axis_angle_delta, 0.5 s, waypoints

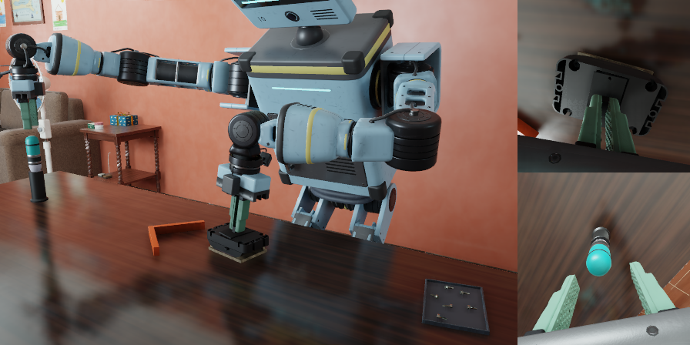R 512 -672 224, 0 0 -100, -70 -71 0, 60. L 485 30 60, 5 -13 -99, 16 98 -12, 7. Base. Camera 1237 604 414, -80 -55 -25, -57 82 -1

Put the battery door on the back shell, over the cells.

right position: 0.0 0.0 0.0
left position: -0.1 0.0 -0.2; rotation: 0.11 0.98 -0.17 3.8; gripper: 0.0
base: 0.0 0.0 0.0
